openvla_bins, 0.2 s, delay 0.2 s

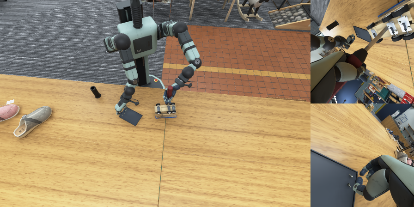R -236 65 1052, -1 52 85, -80 51 -32, 0, tips 15 30 90, 15 49 92, 5 36 62, -8 34 55. L 88 -7 881, -11 99 -12, 89 5 -46, 0, tips 15 -54 98, 18 -65 105, 4 -33 102, -10 -49 102. Base. Camera 983, -1 -49 -87

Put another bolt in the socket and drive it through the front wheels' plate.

127 131 131 128 130 132 0 128 128 128 128 128 128 128 128 128 128 128 128 128 128 128 128 128 128 0 128 128 128 128 128 128 128 128 128 128 128 128 128 128 128
